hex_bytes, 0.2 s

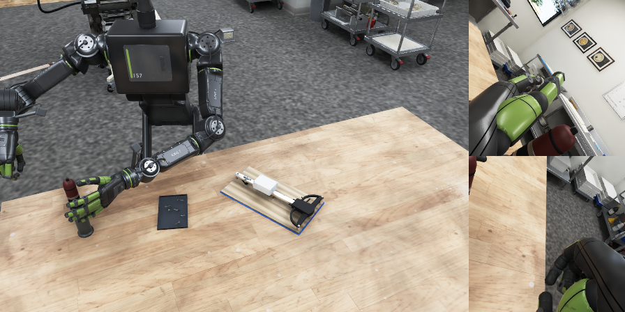R -635 735 833, 0 100 0, 3 0 -100, 2, tips 17 35 106, 18 59 108, 7 43 74, -10 40 66, -21 39 59. L -446 721 760, -99 -9 -12, -12 4 99, 32, tips 68 -88 87, 32 -131 109, 5 -139 115, -21 -131 112, -46 -111 95. Base. Camera 907, 0 62 79, 100 -1 0

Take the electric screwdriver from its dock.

800800800800800800FB48008008008008008008008008008008008008008008007FA7FE7FF800800800A9D800800800800800800800800800800800800800800800800800800
